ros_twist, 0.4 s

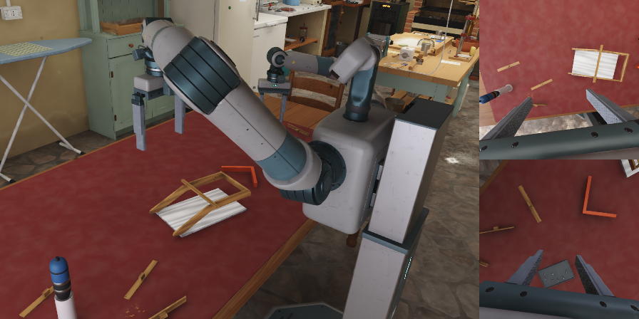R 526 -398 941, -1 1 -100, 79 61 0, 78. L 438 346 1137, 0 0 -100, 0 -100 0, 128. Camera -262 1065 1594, 48 -75 -46, -82 -56 6

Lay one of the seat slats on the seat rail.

right_twist: {linear: {x: 0.015, y: -0.215, z: -0.072}, angular: {x: 0.01, y: -0.01, z: -0.62}}
right_gripper: {position: 0.066}
left_twist: {linear: {x: 0.000, y: 0.000, z: 0.000}, angular: {x: 0.00, y: 0.00, z: 0.00}}
left_gripper: {position: 0.128}
